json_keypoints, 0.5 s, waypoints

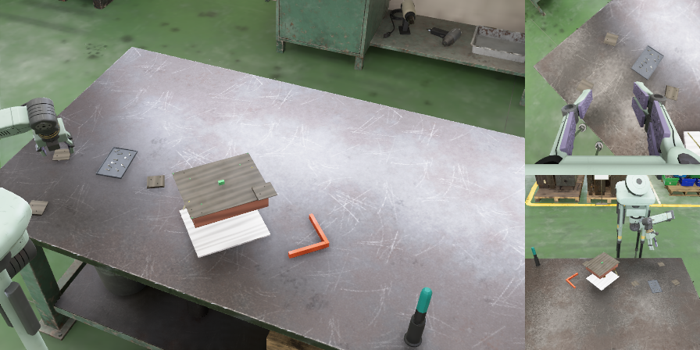R 610 135 272, 35 34 -87, 70 -71 1, 66. Base. Camera -396 -983 1448, 66 29 -69, 39 -92 -1
{"arm": {"points": [567.7, 94.1, 377.1, 579.9, 165.1, 272.1, 640.0, 104.3, 272.8]}, "base": [0.0, 0.0, 0.000]}

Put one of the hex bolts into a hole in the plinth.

{"arm": {"points": [606.7, 102.4, 354.4, 635.3, 152.2, 247.7, 654.0, 123.7, 244.9]}, "base": [0.1, -0.1, 0.000]}
